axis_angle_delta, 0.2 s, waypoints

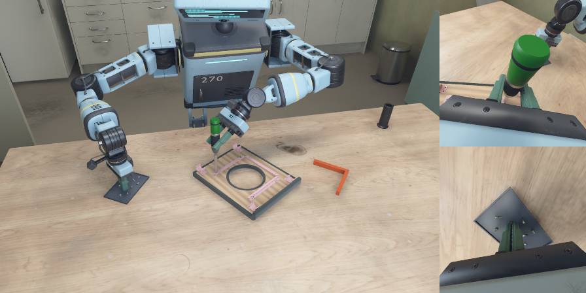R 520 -442 15, 1 0 -100, -86 -51 -1, 2. L 526 -116 162, 34 -75 -57, -91 -42 0, 31. Base. Camera 1480 -264 876, -79 14 -60, 18 98 -1

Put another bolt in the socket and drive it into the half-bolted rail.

right position: 0.0 0.0 -0.1; gripper: 0.0
left position: 0.0 0.0 -0.1; rotation: -0.68 -0.70 -0.24 0.1; gripper: 0.0
base: 0.0 0.0 0.0
